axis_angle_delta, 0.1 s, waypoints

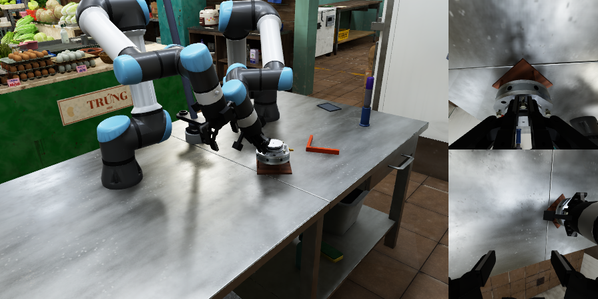R 463 -264 231, -1 34 -94, 1 94 34, 85. L 420 -43 105, 1 48 -87, -100 5 2, 13. Camera 1184 -959 673, -65 62 -43, 70 71 -4

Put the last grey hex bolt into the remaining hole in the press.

right position: 0.0 0.0 0.0; rotation: -0.47 -0.35 -0.81 0.6
left position: 0.0 0.0 0.0; rotation: -0.39 -0.49 -0.78 0.7; gripper: 2.7
